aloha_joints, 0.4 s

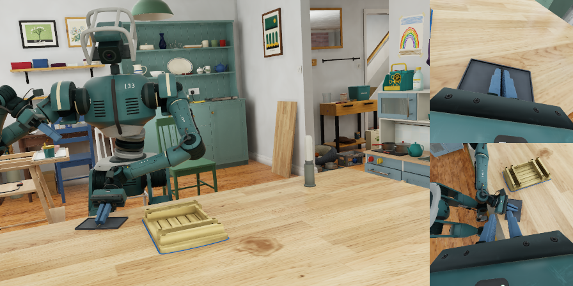R joints 40 52 -16 120 107 -93 139, 376 -172 299, 0 70 -71, 99 8 8, 24. L joints 52 14 -104 99 -14 -75 -82, 450 -50 19, 84 -23 -50, -26 -97 0, 6. Torso joints 386. Base. Camera 1702 215 447, -98 11 -16, 12 99 -8
[0.904, 0.243, -1.821, 1.723, -0.243, -1.300, -1.439, 0.05, 0.698, 0.908, -0.287, 2.090, 1.864, -1.628, 2.420, 0.22, 0.386, 0.000, 0.000, 0.000]

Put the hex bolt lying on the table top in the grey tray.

[0.903, 0.248, -1.820, 1.728, -0.243, -1.299, -1.437, 0.18, 0.699, 0.908, -0.287, 2.090, 1.863, -1.628, 2.420, 0.22, 0.386, 0.000, 0.000, 0.000]
